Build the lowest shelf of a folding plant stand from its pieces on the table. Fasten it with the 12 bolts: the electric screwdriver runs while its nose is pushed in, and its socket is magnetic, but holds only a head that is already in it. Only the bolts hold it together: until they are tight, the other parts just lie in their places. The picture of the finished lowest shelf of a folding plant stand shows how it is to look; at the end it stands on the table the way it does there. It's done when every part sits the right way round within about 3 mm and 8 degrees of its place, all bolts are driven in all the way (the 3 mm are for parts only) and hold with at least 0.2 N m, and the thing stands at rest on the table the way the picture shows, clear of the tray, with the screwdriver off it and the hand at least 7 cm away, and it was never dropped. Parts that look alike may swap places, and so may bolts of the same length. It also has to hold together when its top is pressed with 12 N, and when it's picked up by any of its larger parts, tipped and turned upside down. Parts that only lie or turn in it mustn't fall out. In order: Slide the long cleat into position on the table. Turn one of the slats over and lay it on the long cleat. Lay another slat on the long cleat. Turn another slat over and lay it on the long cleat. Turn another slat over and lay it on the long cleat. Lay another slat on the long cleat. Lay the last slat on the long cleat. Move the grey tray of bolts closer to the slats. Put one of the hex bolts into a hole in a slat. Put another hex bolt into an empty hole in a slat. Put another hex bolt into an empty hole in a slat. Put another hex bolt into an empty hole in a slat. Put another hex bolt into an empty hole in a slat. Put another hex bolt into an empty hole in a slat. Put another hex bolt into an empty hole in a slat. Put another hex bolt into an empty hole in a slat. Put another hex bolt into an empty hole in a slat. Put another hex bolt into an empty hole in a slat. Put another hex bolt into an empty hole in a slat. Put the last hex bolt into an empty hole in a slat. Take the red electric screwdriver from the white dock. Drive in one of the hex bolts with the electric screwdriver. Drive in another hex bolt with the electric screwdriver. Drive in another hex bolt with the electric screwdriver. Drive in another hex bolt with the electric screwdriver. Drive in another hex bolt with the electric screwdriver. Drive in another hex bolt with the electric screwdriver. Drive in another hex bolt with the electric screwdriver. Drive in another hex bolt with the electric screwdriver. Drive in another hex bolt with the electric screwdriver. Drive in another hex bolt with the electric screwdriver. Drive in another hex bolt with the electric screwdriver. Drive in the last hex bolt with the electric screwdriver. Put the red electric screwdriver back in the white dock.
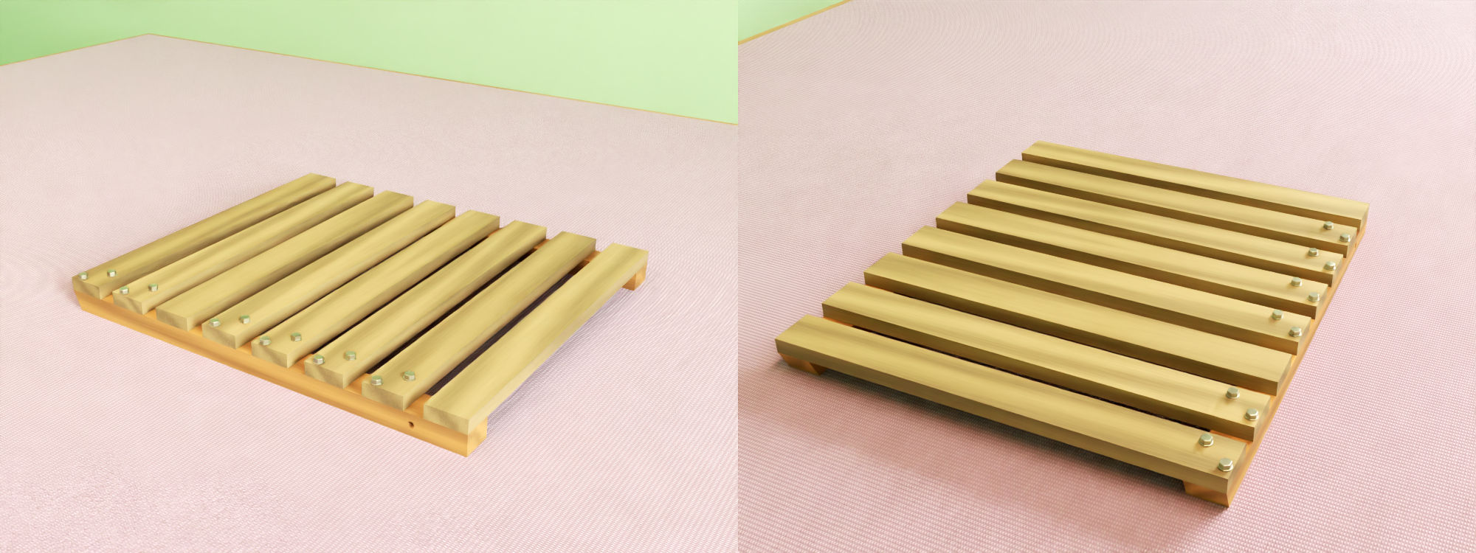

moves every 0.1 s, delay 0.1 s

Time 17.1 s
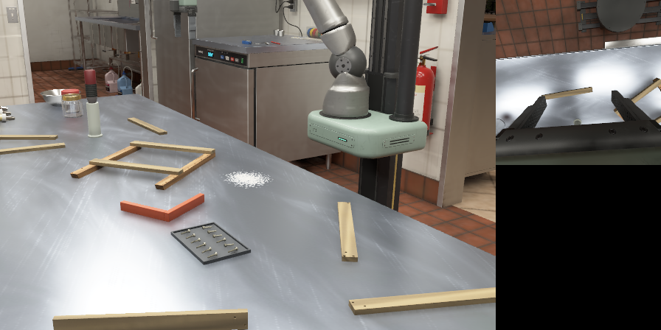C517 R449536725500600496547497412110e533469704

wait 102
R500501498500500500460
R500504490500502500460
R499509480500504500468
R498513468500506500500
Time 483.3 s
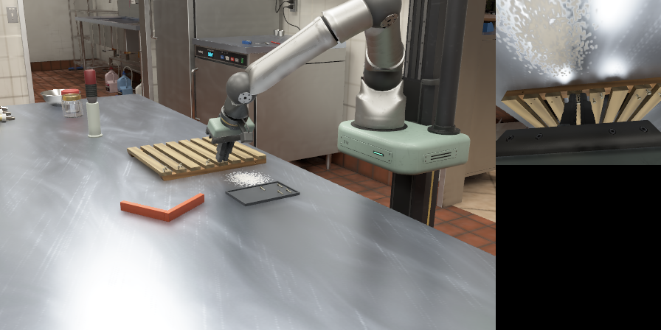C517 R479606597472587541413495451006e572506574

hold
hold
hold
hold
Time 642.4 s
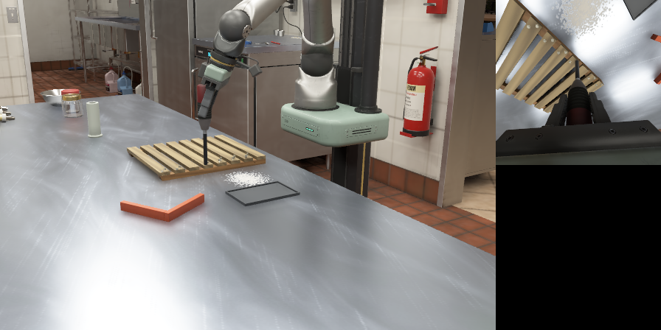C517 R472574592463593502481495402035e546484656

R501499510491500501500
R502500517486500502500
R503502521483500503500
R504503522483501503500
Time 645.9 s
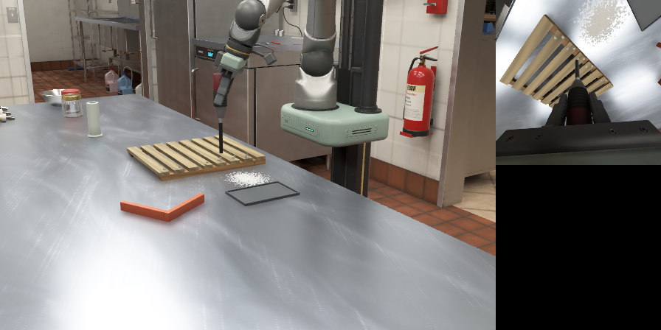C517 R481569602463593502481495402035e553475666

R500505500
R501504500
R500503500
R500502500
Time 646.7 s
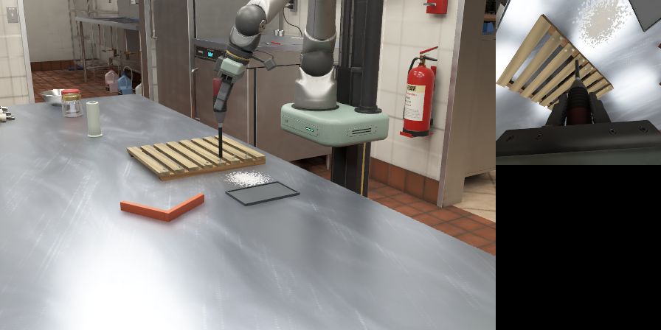C517 R481572601463593502481495402035e553476665

R500504501
R500504501
R500504501
R500504500
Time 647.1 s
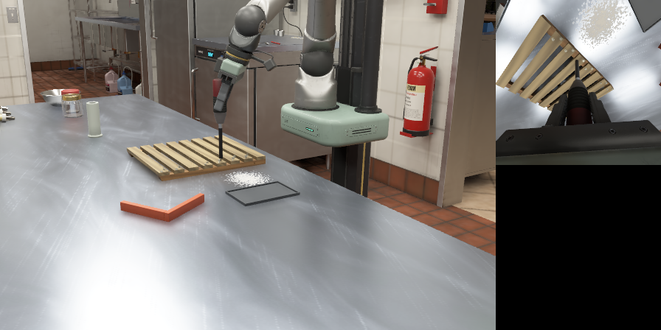C517 R481572601463593501481494402035e552476665

R500504500
R500504500
R500504500
R500504500
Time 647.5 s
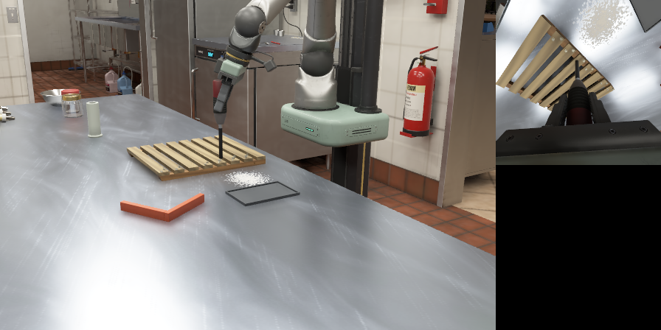C517 R481573601463593502481495402035e553477664

hold
hold
hold
hold
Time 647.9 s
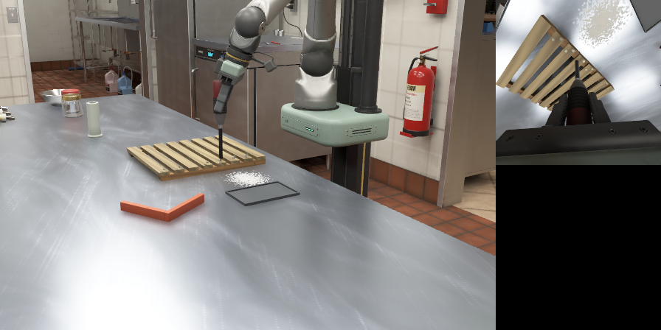C517 R481573601463593502481495402035e553477664

hold
hold
hold
hold
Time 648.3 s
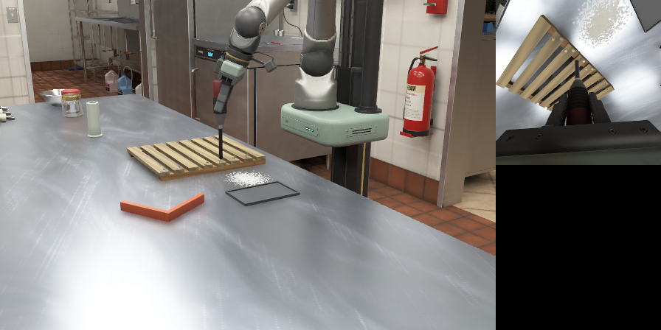C517 R481573601463593502481495402035e553477664

R500504500
hold
R499505500
R499505500
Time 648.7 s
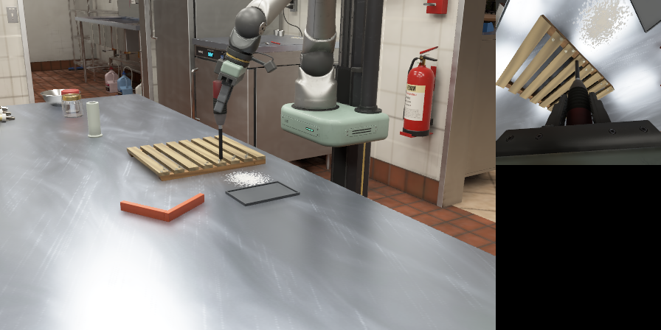C517 R481573601463593502481495402035e553477664

hold
hold
R500504499
hold
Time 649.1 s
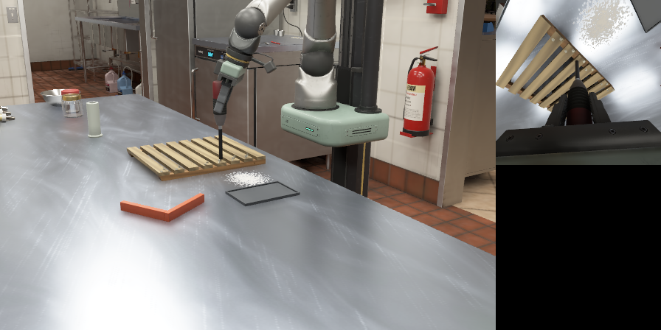C517 R481574601464593502481495402035e552477664

hold
R500504500
hold
R500504500
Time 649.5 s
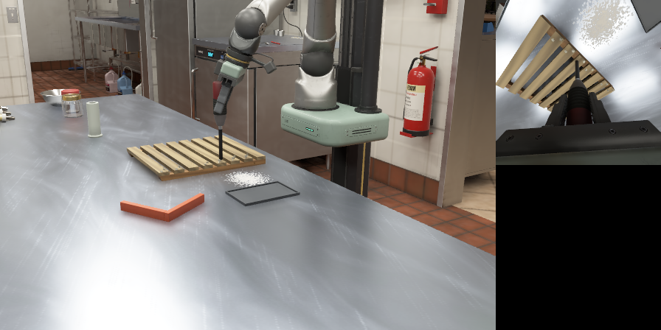C517 R481574601463593503481495402035e552477664

hold
R499505500
hold
hold
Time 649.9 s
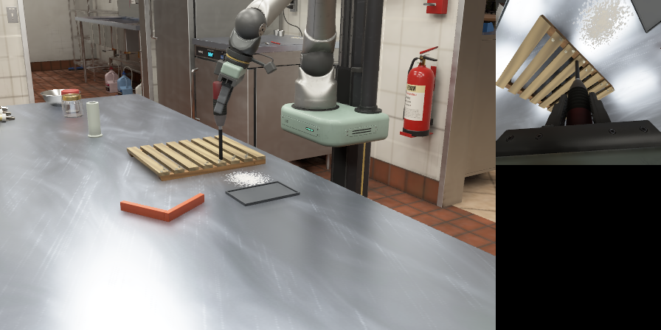C517 R481574601463593502481495402035e552477664

hold
hold
R500505500
hold
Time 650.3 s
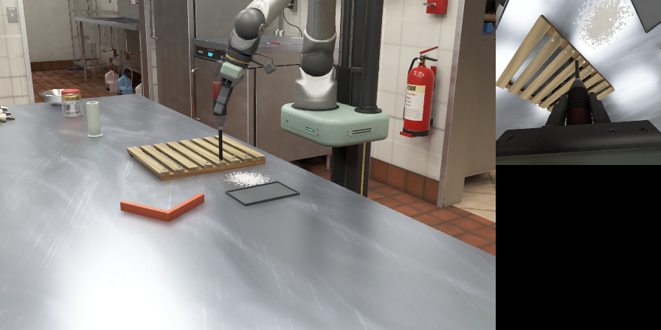C517 R481574601464593502481495402035e552477663

R500505500
hold
R500505500
hold
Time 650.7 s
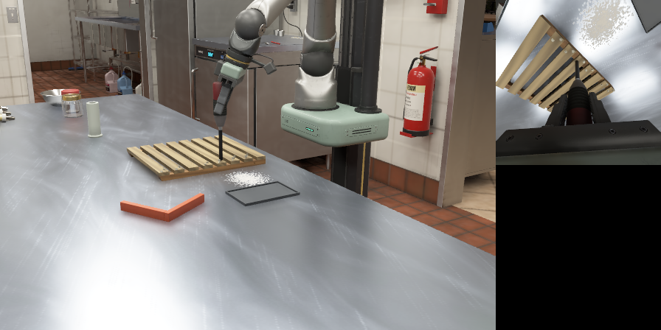C517 R481574601463593502481495402035e552477663

hold
R499505500
hold
R500505501
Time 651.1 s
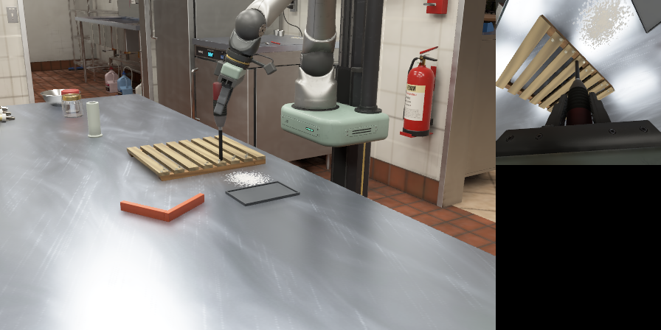C517 R481574601463593502481495402035e552477663

R500505501
hold
R499506500
hold
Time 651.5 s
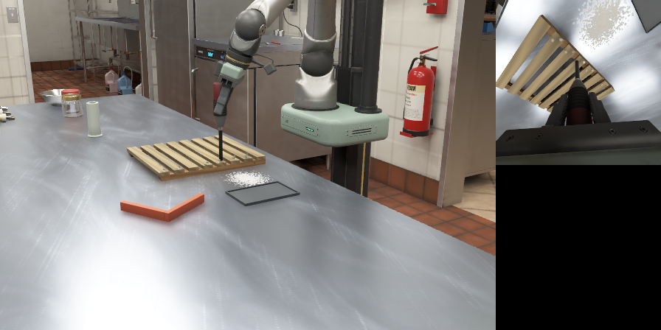C517 R481575601463593502481495402035e552477664

hold
hold
hold
R500506500
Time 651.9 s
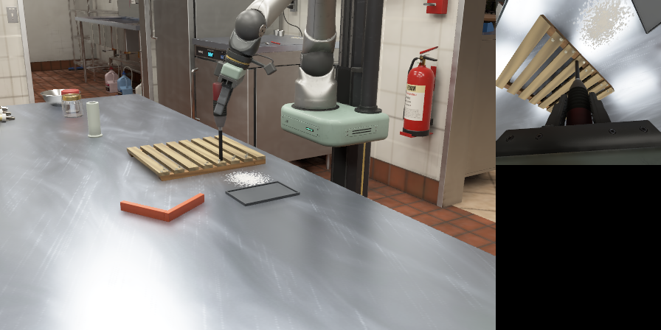C517 R481575601463593502482495402035e552477663

hold
hold
R499507500
hold
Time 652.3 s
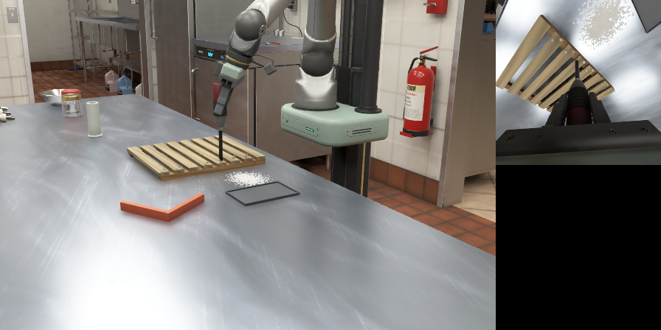C517 R481575601463593502481495402035e552477663

hold
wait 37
R499504501
R499501500
R499498498502500500500
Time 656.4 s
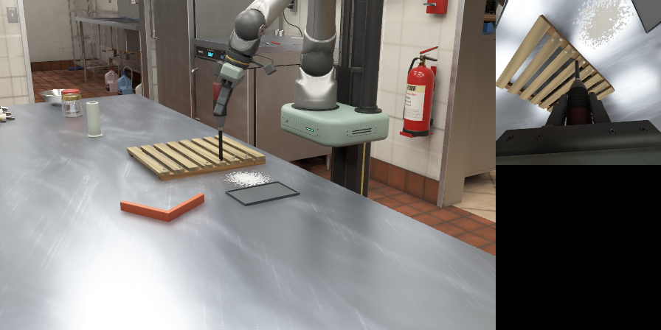C517 R481575601463593502481495402035e552477663

R499498494505500500500
R497500488509500499500
R496501481514500498500
R495502477517500497500
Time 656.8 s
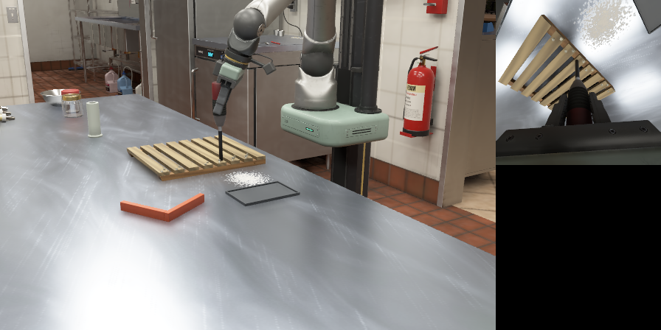C517 R481574599465593510481504402035e551481659

R495503477517500498500
R495504480515500498500
R496505483515499498500
R497503487512499499500
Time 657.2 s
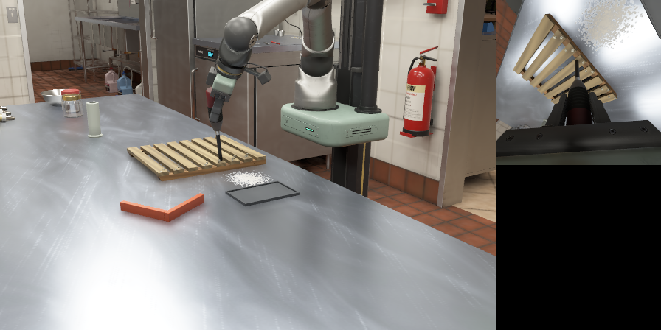C517 R479576591469590532481527406035e544500643

R498500491507500500500
R500494498501500501500
R501487505496500501500
R502482510490500502500
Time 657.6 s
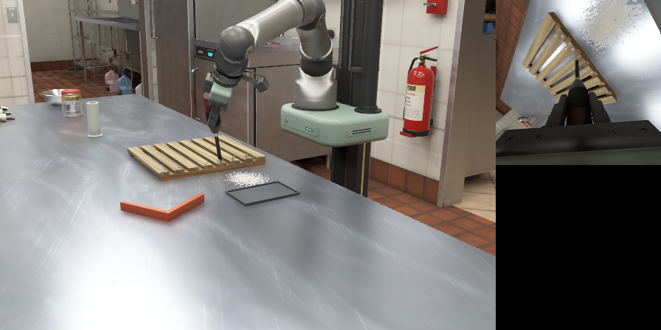C517 R478577586471585545482541411035e539510638

R503483513485500503500
R504486515482500503500
R504490516481500503500
R503495516482500503500
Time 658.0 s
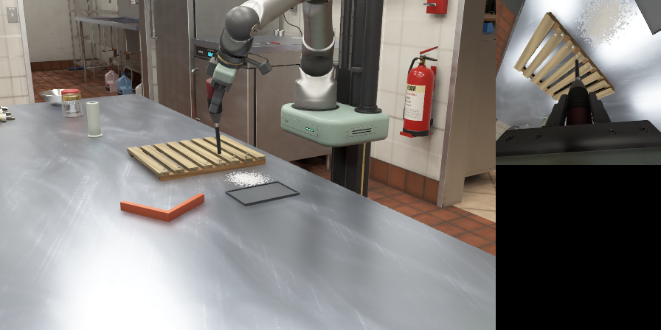C517 R479570591467591526481521404035e546492649

R504498516482500503500
R503500512488500502500
R501499505495500501500
hold
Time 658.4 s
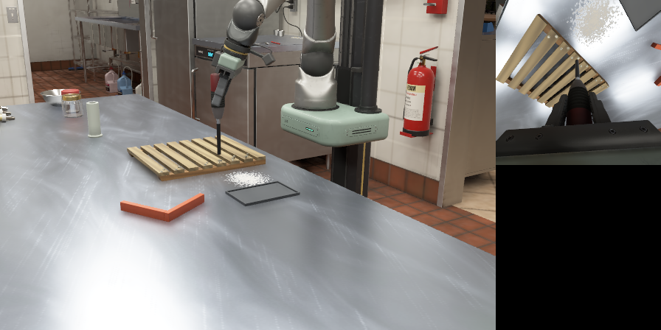C517 R480568597463593503481495402035e551478663

hold
hold
hold
hold
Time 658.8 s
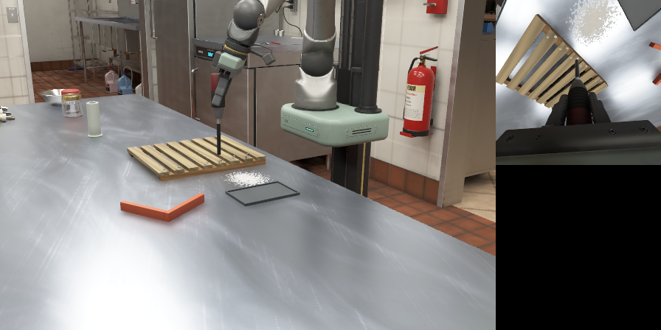C517 R480568597463593502481494402035e552477664

hold
hold
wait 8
R500501500
R500503499
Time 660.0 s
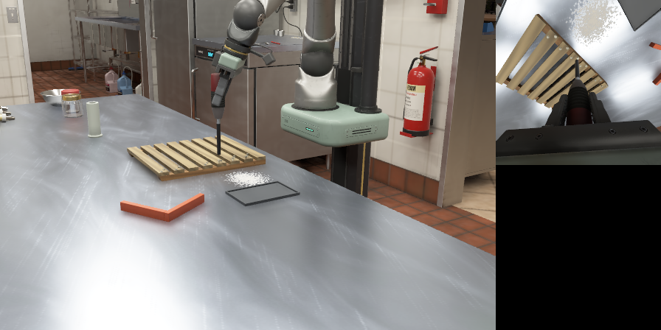C517 R480568597463593502481494402035e551477664

R500505499
R500505499
R500505500
R500504500
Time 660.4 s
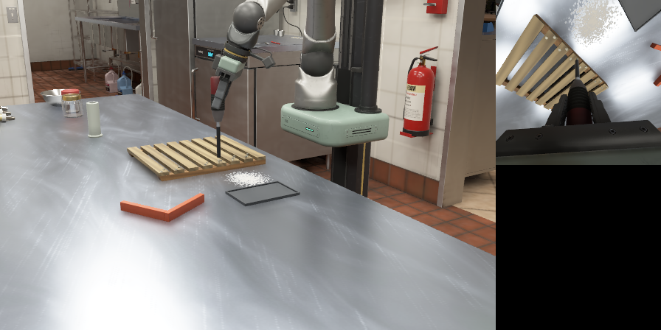C517 R480570597463593502481494402035e551478662

R500503500
R500503500
R500504500
hold
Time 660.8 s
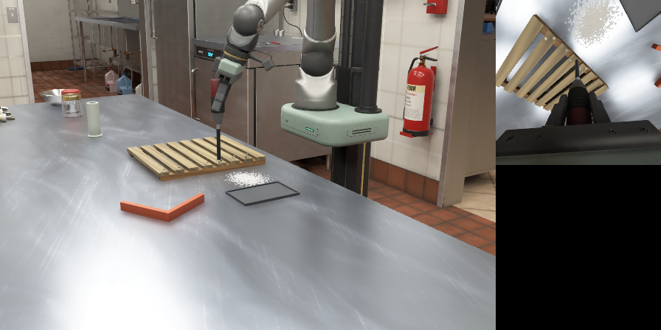C517 R480572597463593502481494402035e551478662

R501503500
R500504500
hold
R499504500
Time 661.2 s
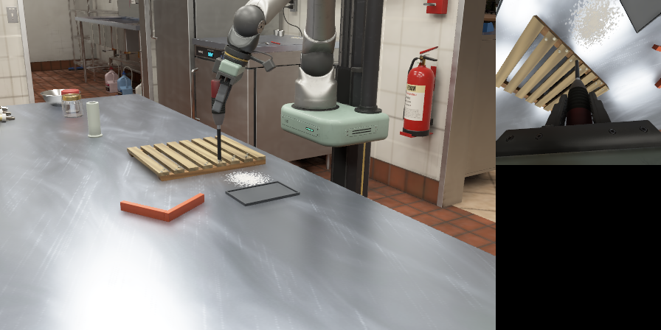C517 R480572597463593502481494402035e551479662

R500503500
R500504500
hold
R500504500
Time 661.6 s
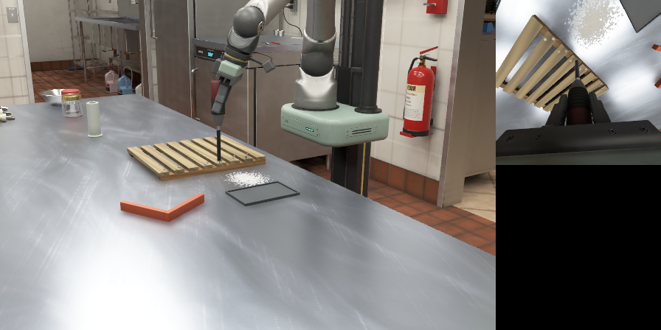C517 R480573597463593502481494402035e551479662

R500504501
hold
hold
R500504500501500500500
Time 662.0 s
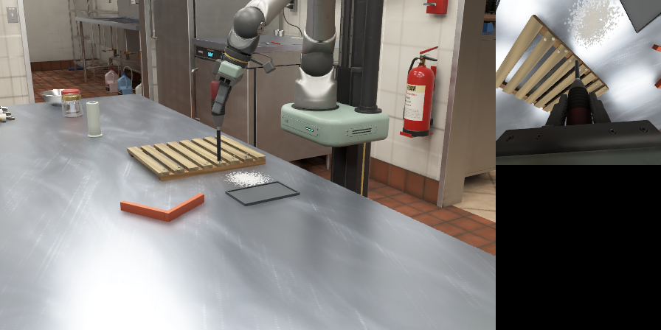C517 R480573597463593501481494402035e551479662

hold
hold
R500503501
hold
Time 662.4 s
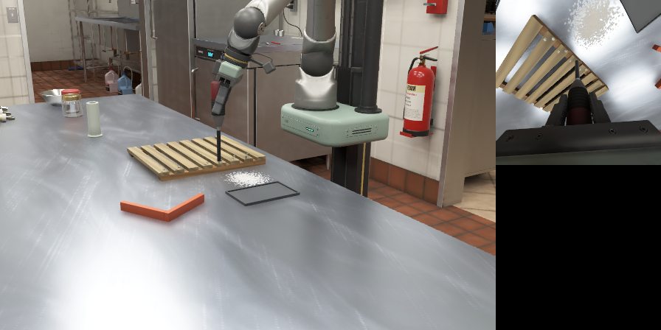C517 R480573597463593502481494402035e551479661

hold
hold
R500504501
R500505501
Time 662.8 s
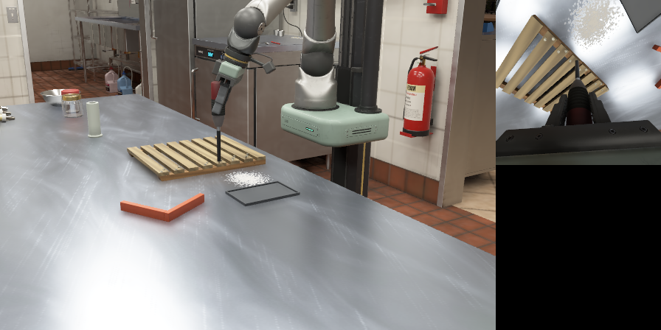C517 R480573597463593502481494402035e551479661

hold
hold
R500505501
hold
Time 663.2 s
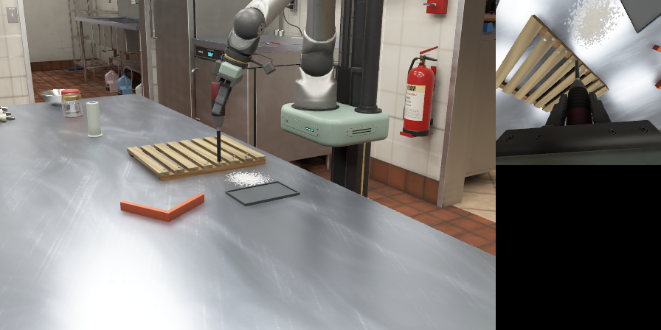C517 R480573597463593501481494402035e551479661

hold
hold
hold
hold
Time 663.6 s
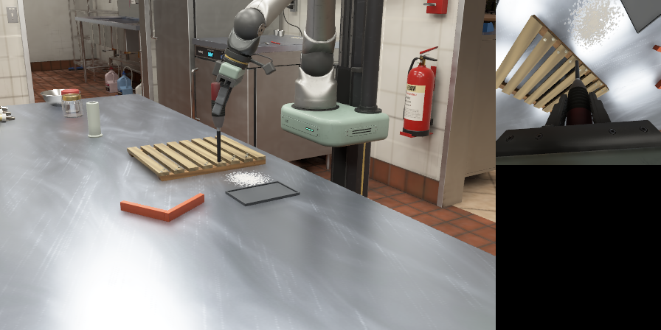C517 R480574597463593501481494402035e551479661

R499505500
hold
hold
R500504501
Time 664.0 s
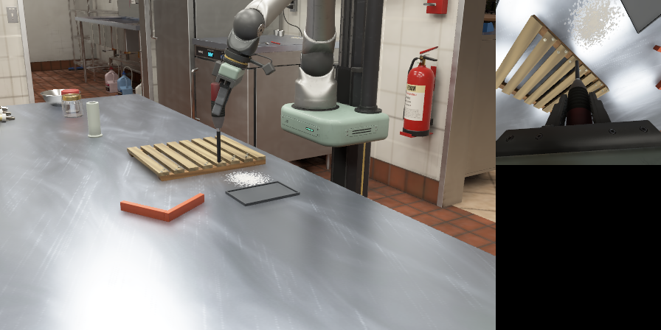C517 R480574596463593502481495402035e551479661

hold
hold
hold
R500505501
